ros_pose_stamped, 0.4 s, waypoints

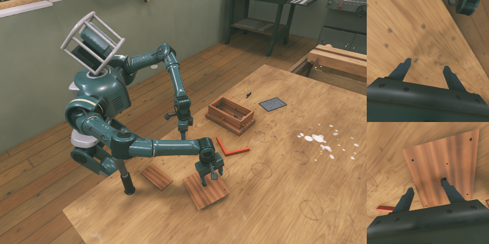R 616 -313 51, 15 10 -98, -83 -53 -17, 73. L 455 -47 42, 0 0 -100, -1 100 0, 82. Base. Camera 622 -948 905, -14 75 -65, 99 15 -5
right_pose: {position: {x: 0.6156, y: -0.3130, z: 0.0511}, orientation: {x: -0.873, y: 0.479, z: -0.041, w: 0.077}}
right_gripper: {position: 0.0735}
left_pose: {position: {x: 0.4554, y: -0.0469, z: 0.0422}, orientation: {x: -0.003, y: 1.000, z: 0.001, w: 0.001}}
left_gripper: {position: 0.0820}
base: {forward: 0.0000, left: 0.0000, turn_left: 0.000}

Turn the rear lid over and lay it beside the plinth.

right_pose: {position: {x: 0.6168, y: -0.3108, z: 0.0335}, orientation: {x: -0.873, y: 0.479, z: -0.041, w: 0.077}}
left_pose: {position: {x: 0.4554, y: -0.0469, z: 0.0422}, orientation: {x: -0.003, y: 1.000, z: 0.000, w: 0.000}}
